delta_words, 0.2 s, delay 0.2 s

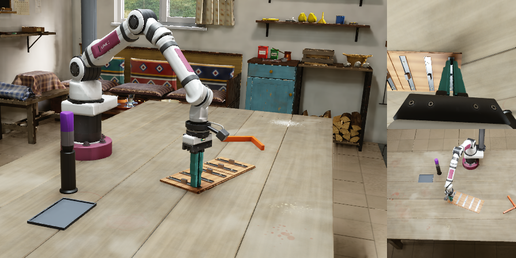R 26 458 1203, 0 100 0, -67 1 -74, 5. Camera 1242, 1 25 97, 100 -4 0

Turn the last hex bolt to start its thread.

R right 0 close 5
